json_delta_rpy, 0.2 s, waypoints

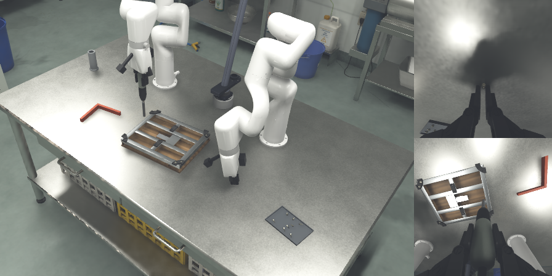R 400 -125 1044, 0 0 -100, -8 -100 0, 31. L 392 356 788, -10 18 -98, -88 -47 0, 8. Camera 1370 960 1989, -60 -46 -66, -63 78 3

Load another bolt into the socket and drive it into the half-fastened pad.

{"right": {"position": {"x": 0.0, "y": 0.1, "z": 1.0}, "grip": 0.00}, "left": {"position": {"x": -1.3, "y": 0.4, "z": -2.1}, "grip": 0.10}}
